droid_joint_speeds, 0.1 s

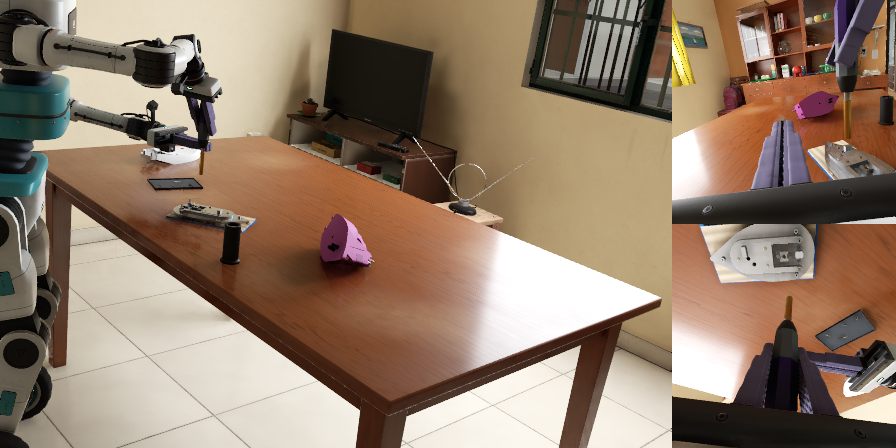R joints 88 23 -89 102 -104 64 -151, 489 52 237, 27 41 -87, -80 60 3, 29. L joints -11 36 -13 103 -41 24 -109, 501 168 157, 76 -65 0, -65 -76 0, 2. Torso joints 405. Base. Camera 335 -2084 726, 24 92 -32, 97 -21 12

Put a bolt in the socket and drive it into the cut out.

[0.19, -0.46, 0.15, -0.50, 0.26, 0.16, -0.19, 0.85, 0.00, 0.00, -0.01, 0.00, 0.00, -0.01, 0.00, 1.00, 0.000, 0.000, 0.000, 0.00]
